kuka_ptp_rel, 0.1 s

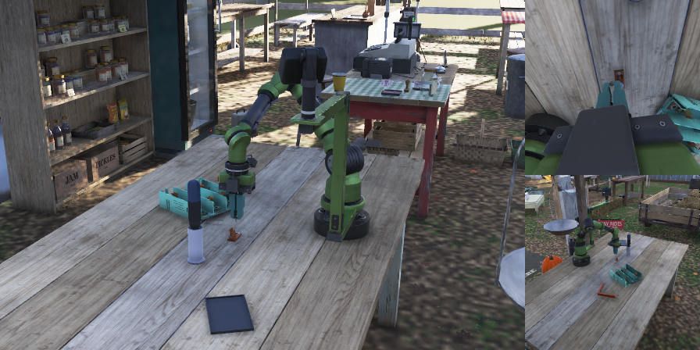R joints 32 43 84 126 -68 68 -33, 265 193 87, -1 5 -100, 100 6 -1, 8. Camera -346 1702 771, 32 -89 -33, -94 -34 1

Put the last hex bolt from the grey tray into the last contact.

PTP_REL {A1 5.21, A2 2.45, A3 0.80, A4 1.77, A5 0.10, A6 -3.57, A7 -0.86}
GRIP(0.2)
